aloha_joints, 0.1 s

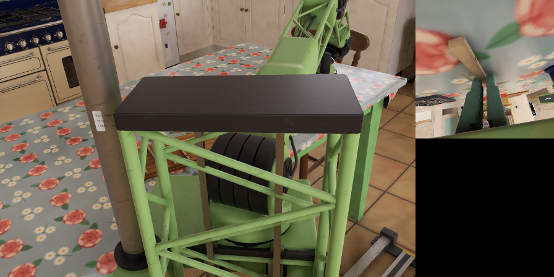R joints 17 70 58 23 91 26, 962 -172 5, -45 55 -71, -77 -63 0, 8. Torso joints 609. Base. Camera -512 -46 633, 85 18 -50, 16 -98 -7
[0.292, 1.220, 1.015, 0.410, 1.594, 0.456, 0.08, 0.609, 0.000, 0.000, 0.000]

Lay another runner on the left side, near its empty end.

[0.292, 1.212, 1.016, 0.410, 1.600, 0.458, 0.00, 0.609, 0.000, 0.000, 0.000]
